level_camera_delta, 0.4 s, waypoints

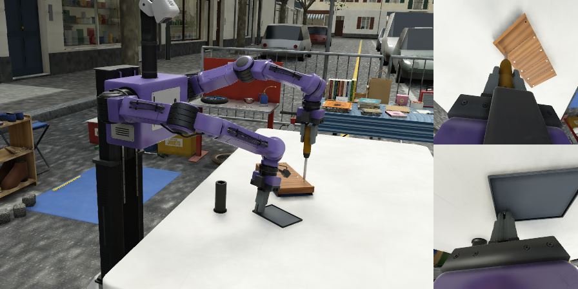R 171 614 1345, -17 97 -18, 69 -1 -72, 3. L 367 421 1561, 0 100 0, -79 0 62, 30. Base. Camera 1392, 1 28 96, 100 -3 0

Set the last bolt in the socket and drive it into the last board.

R501504504513500487503 L500499500500500500470 B500500500
